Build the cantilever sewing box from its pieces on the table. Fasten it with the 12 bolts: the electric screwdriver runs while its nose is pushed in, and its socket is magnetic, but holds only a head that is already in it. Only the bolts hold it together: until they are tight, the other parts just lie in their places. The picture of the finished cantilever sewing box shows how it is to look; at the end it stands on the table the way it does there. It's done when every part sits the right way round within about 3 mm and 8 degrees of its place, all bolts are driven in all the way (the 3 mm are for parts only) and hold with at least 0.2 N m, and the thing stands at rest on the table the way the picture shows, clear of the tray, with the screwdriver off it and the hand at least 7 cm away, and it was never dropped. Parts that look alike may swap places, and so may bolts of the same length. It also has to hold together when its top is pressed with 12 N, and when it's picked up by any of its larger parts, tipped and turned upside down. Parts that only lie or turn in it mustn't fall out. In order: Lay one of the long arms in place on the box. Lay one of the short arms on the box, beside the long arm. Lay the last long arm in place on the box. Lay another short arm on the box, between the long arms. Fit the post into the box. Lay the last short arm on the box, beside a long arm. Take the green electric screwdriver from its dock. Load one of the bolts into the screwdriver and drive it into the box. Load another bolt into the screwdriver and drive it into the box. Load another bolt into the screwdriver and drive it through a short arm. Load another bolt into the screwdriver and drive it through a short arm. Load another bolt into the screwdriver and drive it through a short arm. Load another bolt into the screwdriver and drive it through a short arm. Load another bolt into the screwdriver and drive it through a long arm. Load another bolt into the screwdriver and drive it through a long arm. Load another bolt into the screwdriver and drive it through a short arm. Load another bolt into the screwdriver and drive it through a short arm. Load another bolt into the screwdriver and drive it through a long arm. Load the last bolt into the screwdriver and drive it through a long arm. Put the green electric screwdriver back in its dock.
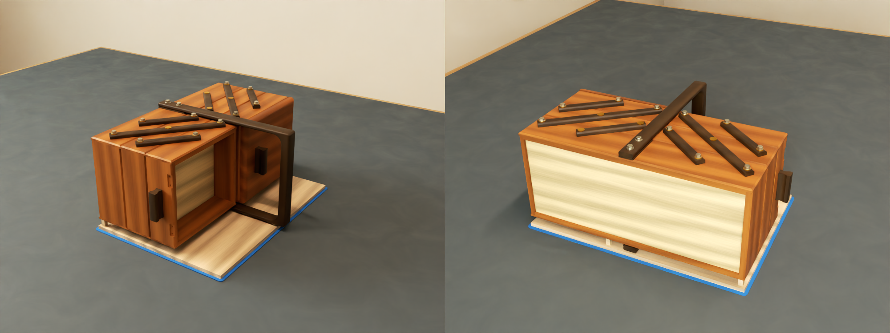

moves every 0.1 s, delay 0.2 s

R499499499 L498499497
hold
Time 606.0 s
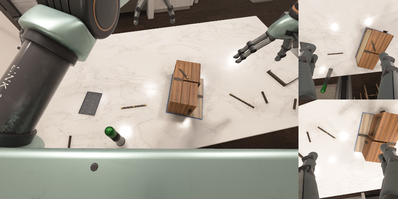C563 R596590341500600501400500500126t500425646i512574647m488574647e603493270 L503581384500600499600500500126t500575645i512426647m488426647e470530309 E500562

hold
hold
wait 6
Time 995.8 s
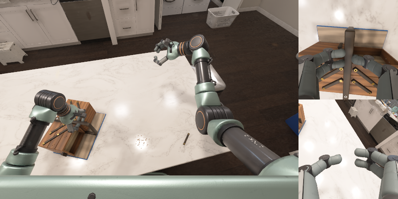C557 R505615400424549541519457588023t500479629i512519631m488520631e552605298 L409661318500600506483506402011t500515629i512487631m488487631e392618239 E500556

L501503498
L500503498
L500502499
hold
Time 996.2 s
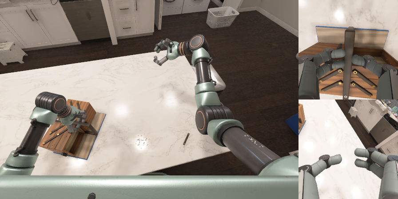C557 R505615400424549541519457588023t500479629i512519631m488520631e552605298 L409662318500600507482507402011t500515629i512487631m488487631e392618238 E500556

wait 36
L500499498
L500500498
hold
L500501499
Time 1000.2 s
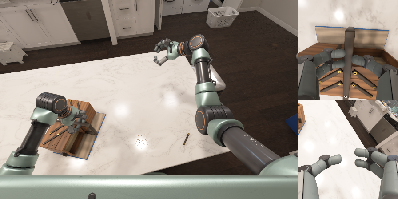C557 R505615400424549541519457588023t500479629i512519631m488520631e552605298 L409663318500600507482507402011t500515629i512487631m488487631e392618238 E500556

L501502500
L501502499
L501499498
Lt500494497i500506498m500504499
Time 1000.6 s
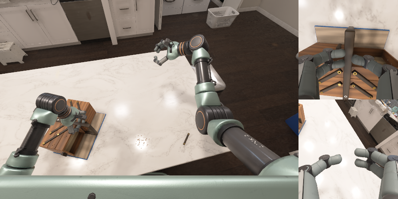C556 R505615400424549541519457588023t500479629i512519631m488520631e552605298 L409663318500600507482507402011t500515629i512487630m488487631e393619238 E500556

hold
hold
L500499499
hold
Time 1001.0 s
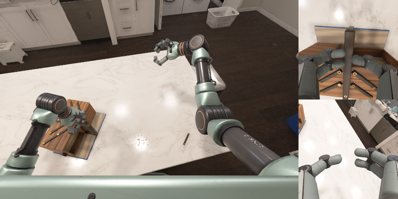C556 R505615400424549541519457588023t500479629i512519631m488520631e552605298 L409663318500600507482507402011t500515629i512487631m488487631e392618238 E500556

hold
hold
hold
hold
hold
Lm500504498
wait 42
L501499499
hold
L502500499
hold
hold
hold
hold
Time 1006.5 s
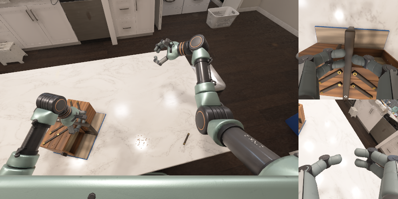C556 R505615401424549541519457588023t500479629i512519631m488520631e552605298 L409663318500600507482507402011t500515629i512487631m488487631e393619238 E500556

hold
L501501499
hold
Lt500495497
L502500499
hold
L501500499
L500501499
hold
L500500499
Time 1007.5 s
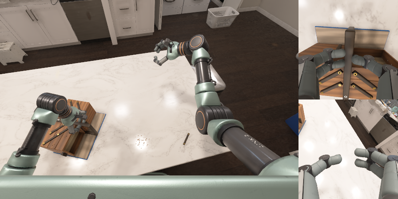C556 R505615401424549541519457588023t500479629i512519631m488520631e552605298 L410663318500600507482507402011t500515629i512487631m488487631e393619238 E500556

hold
L501500499
hold
L501500498
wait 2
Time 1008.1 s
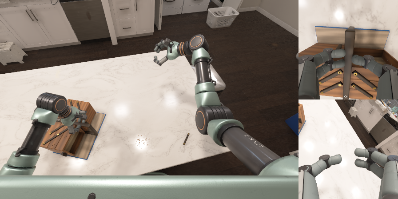C556 R505615401424549541519457588023t500479629i512519631m488520631e552605298 L409663318500600507482507402011t500515629i512487631m488487631e393619238 E500556

hold
hold
hold
hold
hold
hold
hold
hold
hold
hold
Lm500505498
hold
hold
hold
Li500505497
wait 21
Lt500494498m500505497
hold
L501499499t500495498
L501498499
hold
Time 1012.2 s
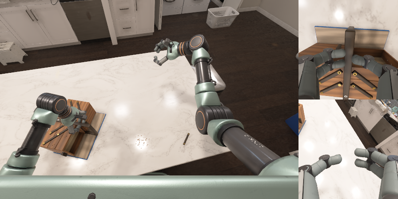C556 R505615401424549541519457588023t500479629i512519631m488520631e552605298 L409663318500600507482507402011t500515629i512487631m488487631e393619238 E500556

L500500499t500494497m500504498
L500501499
L500501498
L500501499
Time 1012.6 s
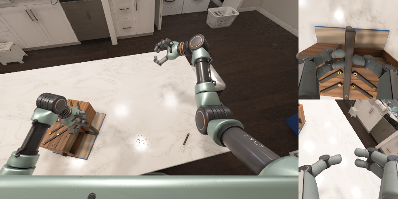C557 R505615400424549541519457588023t500479629i512519631m488520631e552605298 L409664318500600507482507402011t500515630i512488630m488487630e393619238 E500556

L500502499
hold
L500499499
hold
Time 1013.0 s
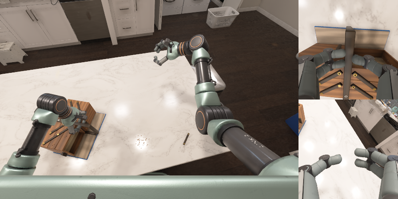C556 R505615401424549541520457588023t500479629i512519631m488520631e552605298 L409664318500600507482507402011t500515630i512487630m488487630e393619238 E500556

Li500504498
Lt500494496
hold
hold
hold
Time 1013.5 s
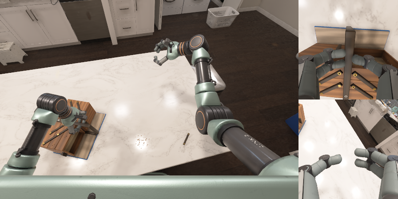C557 R505615400424549541520457588023t500479629i512519631m488520631e552605298 L409664318500600507482507402011t500515630i512488630m488487630e393619238 E500556

hold
hold
hold
hold
hold
hold
hold
Li500504499
hold
hold
Lt500493496
hold
hold
hold
hold
hold
hold
hold
hold
hold
Lm500504499
hold
Lt500493495
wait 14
L500500499
hold
L499500499
hold
L499501498
L500500498
hold
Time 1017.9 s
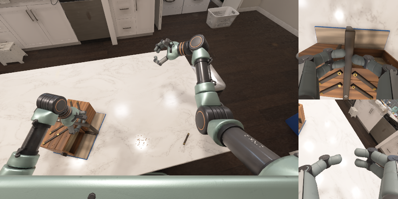C556 R505615401424549541520457588023t500479629i512519631m488520631e552605298 L409664318500600507482507402011t500515630i512487631m488487631e393619238 E500556

L501501499
hold
L501500499
L500500500
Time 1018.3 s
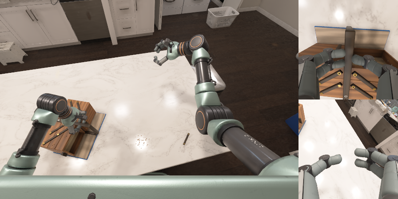C556 R505615401424549541520457588023t500479629i512519631m488520631e552605298 L409664318500600507482507402011t500515630i512487631m488487631e393619238 E500556

hold
L499500499
hold
hold
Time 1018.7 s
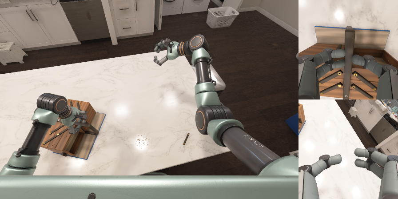C556 R505615401424549541520457588023t500479629i512519631m488520631e552605298 L409664318500600507482507402011t500515630i512487631m488487631e393619238 E500556

L500501498
hold
hold
hold
hold
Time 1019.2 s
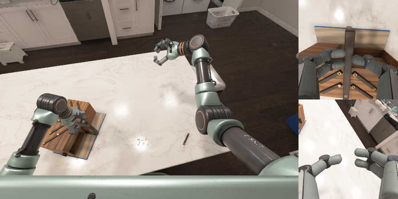C556 R505615401424549541520457588023t500479629i512519631m488520631e552605298 L409664318500600507482507402011t500515630i512487631m488487631e393619238 E500556

hold
Lm500504499
hold
hold
hold
hold
hold
Lt500493495
hold
hold
Li500504499
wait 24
Lt500496497i500502499m500502499
L500501499t500499500i500501500m500501500
Lt500501500i500499500m500499500
Lt500503500i500497500m500497500
Lt500504500i500496500m500496500
Lt500505500i500494500m500494500
Li500496500m500496500
hold
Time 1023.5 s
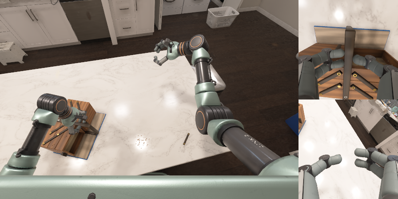C557 R505615400424550541519457588023t500479629i512519631m488520631e552605298 L409665318500600507482507402017t500518630i512484631m488484631e393619238 E500556

hold
hold
hold
Lt500499500
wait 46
L501499500
L501499501
